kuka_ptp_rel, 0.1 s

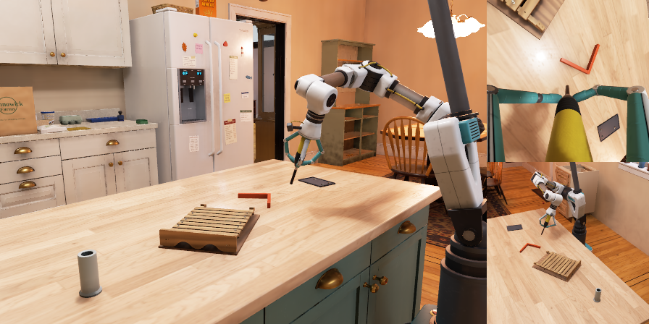R joints 137 -4 -101 86 -81 84 -33, 544 184 144, 39 -8 -92, 46 -85 27, 20, tips 0 -17 166, 15 7 166, -13 7 166. Torso joints 159. Base. Camera -199 1303 446, 65 -73 -20, -75 -66 -1

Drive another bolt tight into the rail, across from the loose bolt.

PTP_REL {A1 -0.20, A2 2.51, A3 -0.30, A4 1.40, A5 0.35, A6 -0.47, A7 5.50}
GRIP(5.2)
